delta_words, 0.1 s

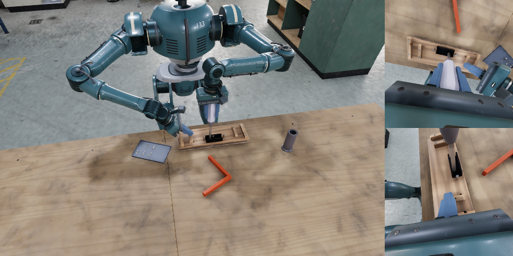R -27 765 746, 67 74 10, 16 -1 -99, 0. L 62 650 732, 0 100 0, -99 0 -16, 29. Base. Camera 819, -1 70 71, 100 2 0

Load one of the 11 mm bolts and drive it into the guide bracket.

R down 2 tipaway 0 L down 4 tipaway 0 close 29 B500500500
